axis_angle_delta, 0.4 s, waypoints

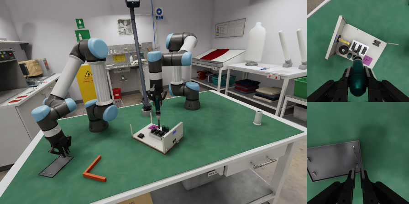R 366 -584 814, -9 9 -99, -75 65 13, 12. L 371 -11 1012, 1 -2 -100, -54 -84 1, 30. Camera 1167 -251 1360, -89 24 -38, 29 95 -8

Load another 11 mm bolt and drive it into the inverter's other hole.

right position: 0.0 0.1 -1.7; rotation: -0.65 -0.19 -0.74 0.3
left position: 0.0 0.0 0.1; rotation: -0.06 0.28 -0.96 0.8; gripper: 2.0
